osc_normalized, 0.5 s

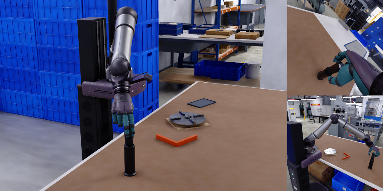R 431 -573 169, 7 1 -100, 49 -87 3, 52, tips 14 14 124, 24 80 125, 6 80 125, -10 40 65, -22 40 59. Base. Camera 1046 -1686 682, -43 86 -29, 90 44 -1

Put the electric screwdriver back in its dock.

[0.003, 0.003, 0.292, 0.000, 0.000, 0.000, -0.08, 0.000, 0.000, 0.000, 0.000, 0.000, 0.000, 0.000, 0.000, 0.000, 0.000, 0.000, 0.000, 0.006, -0.007, 0.004, 0.000, 0.000, 0.000]
